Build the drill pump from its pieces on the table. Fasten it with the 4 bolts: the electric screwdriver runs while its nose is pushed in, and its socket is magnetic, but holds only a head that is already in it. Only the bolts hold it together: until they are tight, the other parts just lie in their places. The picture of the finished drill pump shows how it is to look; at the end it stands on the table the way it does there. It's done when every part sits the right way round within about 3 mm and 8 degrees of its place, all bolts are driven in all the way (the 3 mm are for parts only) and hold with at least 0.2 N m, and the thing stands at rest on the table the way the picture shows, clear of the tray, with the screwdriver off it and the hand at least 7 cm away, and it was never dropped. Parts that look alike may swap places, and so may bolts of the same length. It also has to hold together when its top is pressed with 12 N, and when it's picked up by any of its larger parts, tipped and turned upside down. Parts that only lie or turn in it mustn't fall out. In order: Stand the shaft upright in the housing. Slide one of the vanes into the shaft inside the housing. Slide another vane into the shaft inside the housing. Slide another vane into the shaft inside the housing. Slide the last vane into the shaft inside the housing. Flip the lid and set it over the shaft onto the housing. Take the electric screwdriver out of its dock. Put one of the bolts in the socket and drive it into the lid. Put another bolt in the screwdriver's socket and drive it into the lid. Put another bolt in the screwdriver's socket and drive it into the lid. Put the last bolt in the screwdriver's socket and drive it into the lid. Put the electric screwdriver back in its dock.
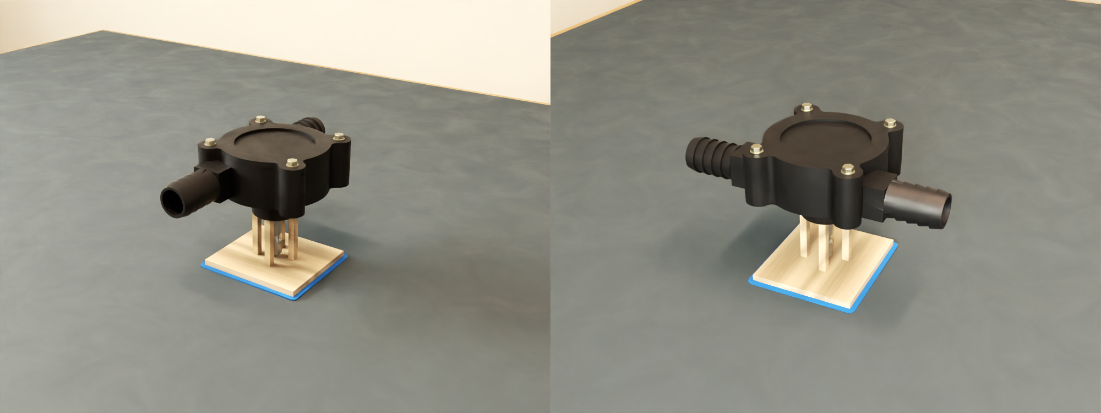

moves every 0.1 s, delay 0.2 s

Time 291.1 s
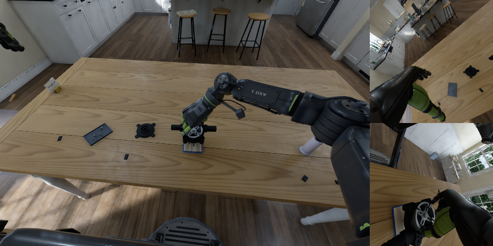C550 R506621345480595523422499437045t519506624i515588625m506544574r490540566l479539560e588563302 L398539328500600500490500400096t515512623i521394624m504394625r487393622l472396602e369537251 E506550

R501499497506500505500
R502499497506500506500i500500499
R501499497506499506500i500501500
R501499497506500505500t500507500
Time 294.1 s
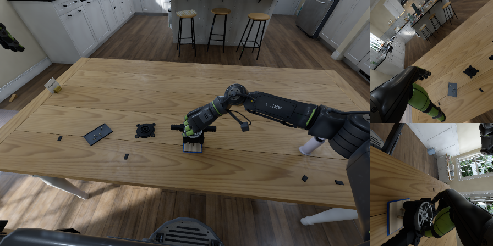C550 R507620344466586539423499436045t518506624i515588625m506544574r490540566l479539560e597567297 L398539328500600500490500400096t515512623i521394624m504394625r487393622l472396602e369537251 E506550

hold
hold
hold
hold
hold
hold
hold
hold
hold
hold
hold
hold
hold
Rt499504500
hold
hold
hold
hold
hold
hold
hold
hold
hold
hold
hold
Rt500503500
hold
hold
hold
hold
Rt499503500
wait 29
Rt498503499
R500498499498500498500
R500498500495500496500
R500498501494500495500t499503500
R500498501493500494500
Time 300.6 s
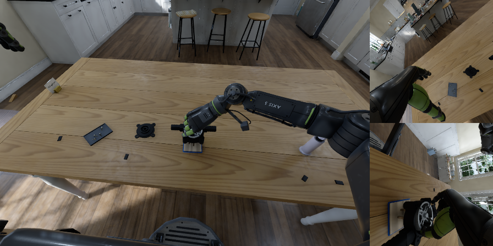C550 R507620344469588536423499436045t517506624i515588625m506544574r490540566l479539560e595566298 L398539328500600500490500400096t515512623i521394624m504394625r487393622l472396602e369537251 E506550

R500498500493500494500
R501498500493500494500
R501499500493500494500t502503500
R500499501493500494500
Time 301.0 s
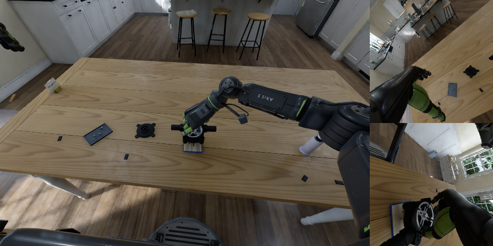C550 R507620345477594526423499436044t516506624i515588625m506544574r490540566l479539560e590564301 L398539328500600500490500400096t515512623i521394624m504394625r487393622l472396602e369537251 E506550

R500498501493500494500t502502501
R500498501493500494500t502502501
R500499501493500494500
R500499501493500494500
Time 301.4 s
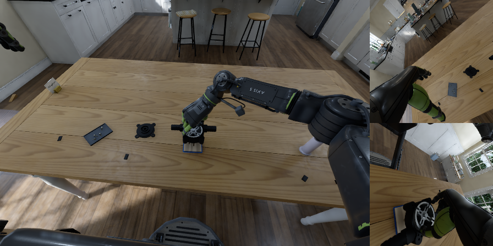C550 R507620345486598516423499437044t518507624i515588625m506544574r490540566l479539560e583562305 L398539328500600500490500400096t515512623i521394624m504394625r487393622l472396602e369537251 E506550

R500499501493500494500t499500500
R500499501493500494500t497498500
R500499501493500494500i500499500
R500499501494500495500t497498500
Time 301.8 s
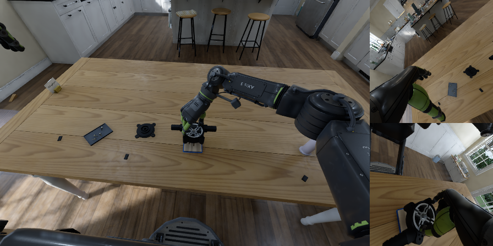C550 R507620346495600505423499437043t518508625i515588625m506544574r490540566l479539560e575561307 L398539328500600500490500400096t515512623i521394624m504394625r487393622l472396602e369537251 E506550

R500499500496500496500
hold
hold
hold
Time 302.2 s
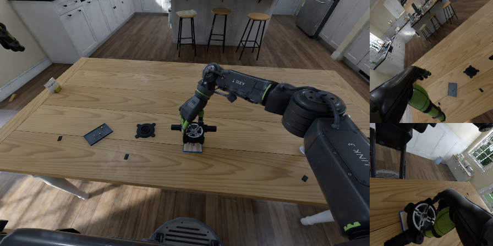C550 R507620346501600498423499437044t515506625i515588625m506544574r490540566l479539560e570560308 L398539328500600500490500400096t515512623i521394624m504394625r487393622l472396602e369537251 E506550

hold
hold
hold
hold
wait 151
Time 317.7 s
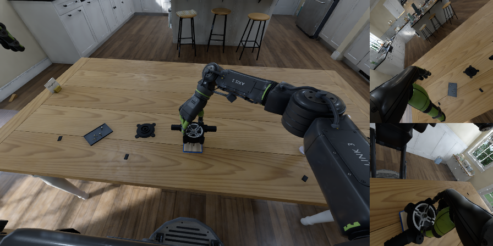C550 R507620346501600498423500437044t515506625i515587625m506544574r490540566l479539560e570560308 L398539328500600500490500400096t515512623i521394624m504394625r487393622l472396602e369537251 E506550

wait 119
E499500
E491501
E479501
E474502
E480501
hold
hold
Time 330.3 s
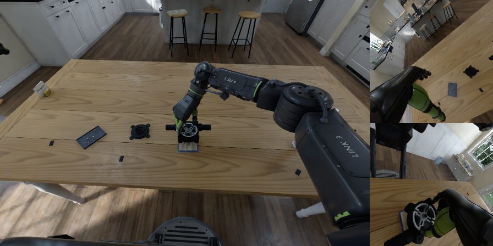C550 R498620346501600499428500431044t515506625i515587625m506544574r490540566l479539560e563560314 L391539320500600500498500400096t515512623i521394624m504394625r487393622l472396602e368537241 E501550

hold
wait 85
R501496499
R501489499
R502482499
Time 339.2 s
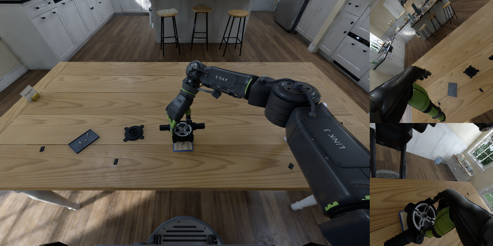C550 R495620346501600499429500429044t515506625i515587625m506544574r490540566l479539560e561560315 L389539317500600500501500400096t515512623i521394624m504394625r487393622l472396602e368537237 E500550

R502476499
R501475499
R501479499
R501485499
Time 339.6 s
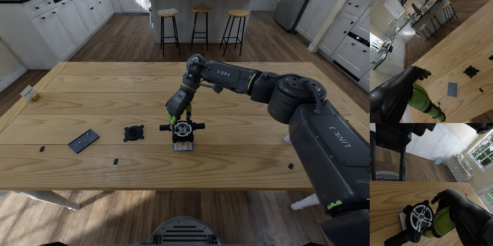C550 R496612346501600499429500429044t515506625i515587625m506544574r490540566l479539560e563555315 L389539317500600500501500400096t515512623i521394624m504394625r487393622l472396602e368537237 E500550

R501492499
hold
hold
hold
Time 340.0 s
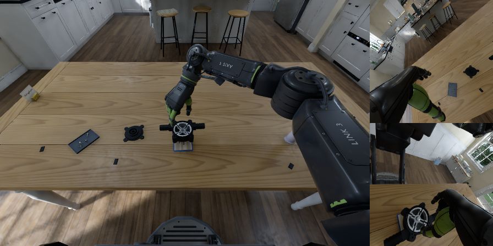C550 R496607346501600499429500429044t515506625i515587625m506544574r490540566l479539560e563553315 L389539317500600500501500400096t515512623i521394624m504394625r487393622l472396602e368537237 E500550

hold
Ri500501500
Rt500496500i500505501
Rt500490500i500511500
Rt500485499i500514499
Rt500486498i500512498
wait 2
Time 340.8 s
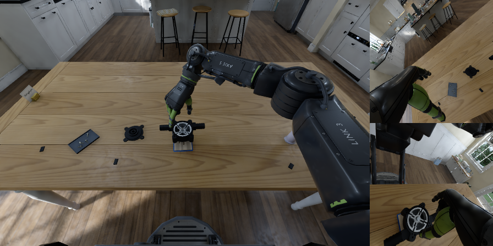C550 R496607346501600499429500429064t515494624i515601625m506544574r490540566l479539560e563553315 L389539317500600500501500400096t515512623i521394624m504394625r487393622l472396602e368537237 E500550

hold
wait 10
Rt500515502i500491502
Rt500517499i500489501
Rt500515496i500487500
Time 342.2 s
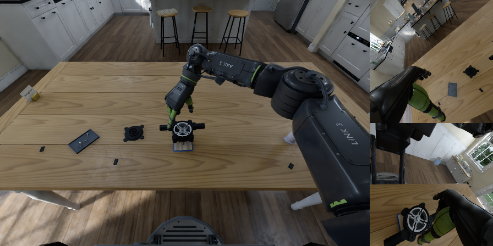C550 R496607346501600499429500429067t515491624i515603625m506544574r490540566l479539560e563553315 L389539317500600500501500400096t515512623i521394624m504394625r487393622l472396602e368537237 E500550

Rt500510490i500489493
Rt501511484i500487485
Rt501510491i500490490
Rt500510499i501489495m500500498r500500498l500500498
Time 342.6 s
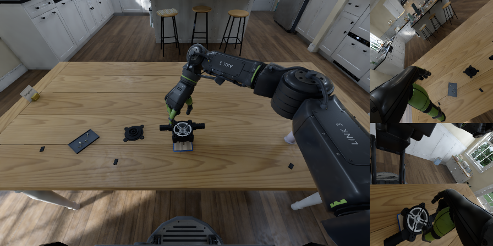C550 R496607346501600499429500429038t516511615i515584618m506544574r490540566l479539560e563553315 L389539317500600500501500400096t515512623i521394624m504394625r487393622l472396602e368537237 E500550

Rt500516498i502483494m500500497r500500497
Rt502521494i504478490m500500497l501500497
Rt502518493i503484492m500500497r500500497
Rt500487498i499514500m500500502r500500502l500500502
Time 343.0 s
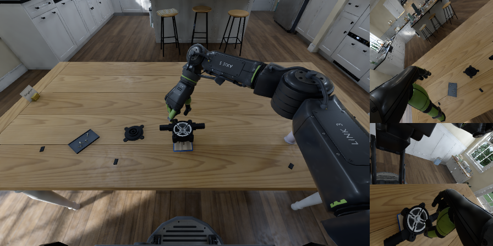C550 R496607346501600499429500429010t516529609i518564608m506544572r490540564l479539558e563553315 L389539317500600500501500400096t515512623i521394624m504394625r487393622l472396602e368537237 E500550

Ri497520503m500500502r500500502l500500502
hold
Rm500500502r500500502l500500501
Ri500501500
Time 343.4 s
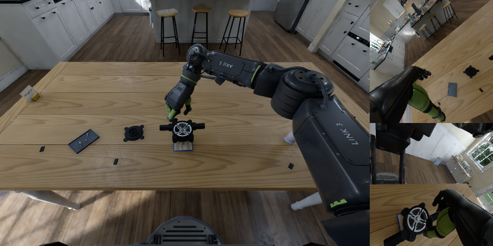C550 R496607346501600499429500429027t516518607i516577608m506544573r490540565l479539559e563553315 L389539317500600500501500400096t515512623i521394624m504394625r487393622l472396602e368537237 E500550

hold
R501500499
hold
hold
hold
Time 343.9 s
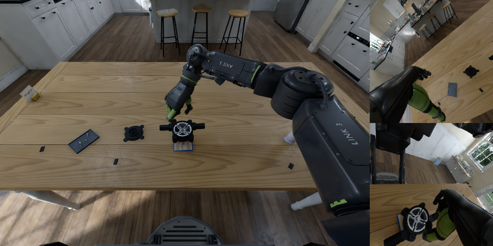C550 R496608346501600499429500429030t516516607i516578608m506543574r490540566l479539559e563553315 L389539317500600500501500400096t515512623i521394624m504394625r487393622l472396602e368537237 E500550

Rt500505500i500496500
hold
Ri500495500
Rt500500499i500499499
Rt501505498i501493497m500500498r500500498l500500499
Rt501512496i502488495m500500497r500500497l500500497
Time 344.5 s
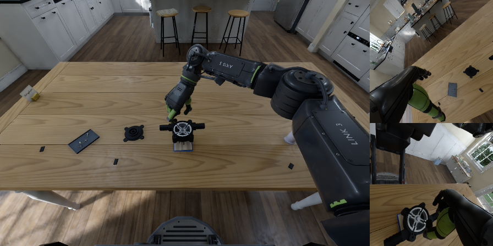C550 R496608346501600499429500429023t516521607i516573608m506543574r490540566l479539559e563553315 L389539317500600500501500400096t515512623i521394624m504394625r487393622l472396602e368537237 E500550

Rt501515496i502485495m500500497
Rt500497502i499504503m500500502r500500501l500500501
Rt500496503i499503504
Rt500495503
